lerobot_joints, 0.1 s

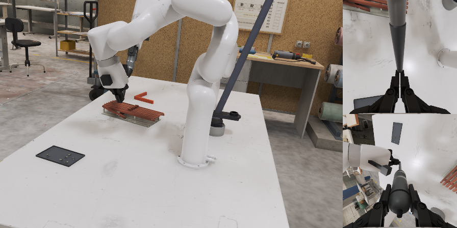R joints 54 -2 -9 110 40 51 19, 397 128 356, -6 65 -76, 7 -76 -65, 35. L joints -15 -13 11 134 18 76 -110, 391 288 205, -24 -28 -93, -96 17 20, 2. Camera -16 1429 593, 15 -93 -35, -97 -20 10
{"right_j1.pos": 53.7, "right_j2.pos": -1.9, "right_j3.pos": -9.3, "right_j4.pos": 110.5, "right_j5.pos": 40.0, "right_j6.pos": 50.8, "right_j7.pos": 18.7, "right_grip.pos": 40, "left_j1.pos": -15.4, "left_j2.pos": -13.3, "left_j3.pos": 11.4, "left_j4.pos": 133.8, "left_j5.pos": 18.5, "left_j6.pos": 76.0, "left_j7.pos": -110.0, "left_grip.pos": 2}

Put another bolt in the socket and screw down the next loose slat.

{"right_j1.pos": 53.6, "right_j2.pos": -1.9, "right_j3.pos": -9.4, "right_j4.pos": 110.4, "right_j5.pos": 40.2, "right_j6.pos": 50.9, "right_j7.pos": 18.5, "right_grip.pos": 22, "left_j1.pos": -15.3, "left_j2.pos": -12.6, "left_j3.pos": 11.4, "left_j4.pos": 133.0, "left_j5.pos": 18.4, "left_j6.pos": 76.8, "left_j7.pos": -110.4, "left_grip.pos": 1}
